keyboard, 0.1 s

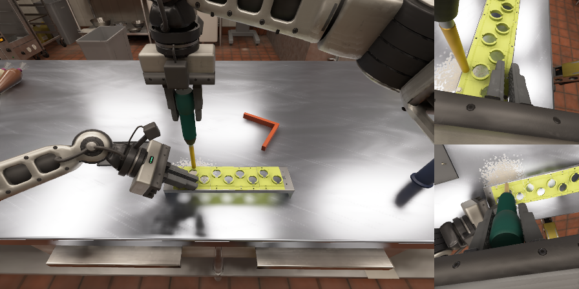R -59 222 310, 0 100 1, 100 0 0, 34. L -59 376 253, 82 57 0, 0 1 -100, 8. Base. Head 0 45. Camera 435, 0 71 71, 100 0 0

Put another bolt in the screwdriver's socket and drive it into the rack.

R> r2 s1 x9
